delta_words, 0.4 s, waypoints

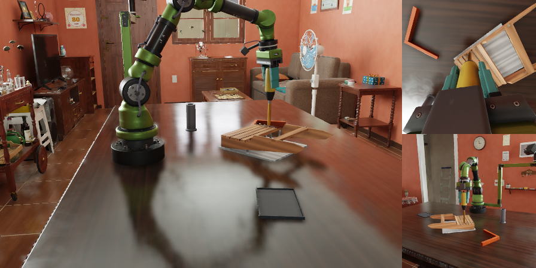R 250 173 1290, 13 99 4, 36 -1 -93, 37. Camera 382, 0 27 96, 100 2 0

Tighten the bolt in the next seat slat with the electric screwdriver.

R down 1 near 1 tipnear 1 close 10
